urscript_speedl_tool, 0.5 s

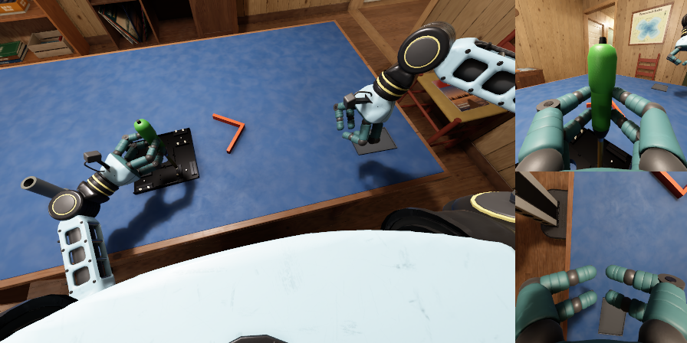R 225 418 311, -25 97 -8, -33 0 95, 9, tips 19 -13 109, 19 13 109, -19 13 109, -19 -13 109. L -274 436 299, 62 -2 78, 78 -1 -62, 22, tips 19 20 130, 19 -18 130, -19 -19 130, -19 19 131. Base. Camera 1370, 0 90 44, 100 0 0

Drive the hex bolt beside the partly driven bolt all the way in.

speedl(in_tool([0.000, -0.001, 0.000, 0.00, 0.00, 0.00]), a=5) # right
rq_move(234) # right
set_thumb([0.000, 0.000, 0.000]) # right
set_index([0.000, 0.000, 0.000]) # right
set_middle([0.000, 0.000, 0.000]) # right
set_ring([0.000, 0.000, 0.000]) # right
speedl(in_tool([-0.011, 0.000, 0.000, 0.00, 0.00, 0.00]), a=5) # left
rq_move(239) # left
set_thumb([0.000, 0.000, 0.000]) # left
set_index([0.000, 0.000, 0.000]) # left
set_middle([0.000, 0.000, 0.000]) # left
set_ring([0.000, 0.002, 0.000]) # left
set_base([0.000, 0.000, 0.000])
